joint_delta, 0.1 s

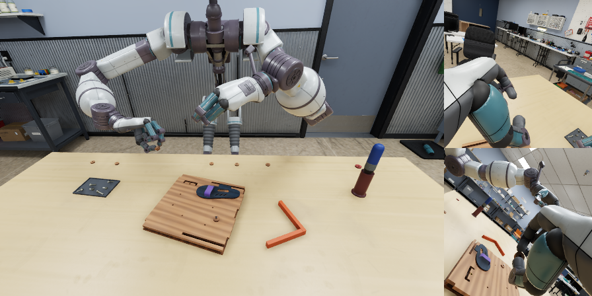R joints 62 68 -57 112 149 -28 -99, 633 -171 178, 36 56 -74, 12 76 64, 4, tips 25 39 134, 27 73 135, 8 55 81. L joints 65 34 -28 107 73 -59 36, 745 25 342, -9 -75 -65, -93 29 -21, 22, tips 24 -28 133, 25 -86 135, 9 -55 93. Torso joints 466. Base. Camera 1233 127 550, -85 -9 -52, -8 100 -3

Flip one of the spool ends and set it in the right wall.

R412409636454485434464496t500504498i500497499m500500500 L463479533447608547383494t501495498i501506498m500500498 B500500500
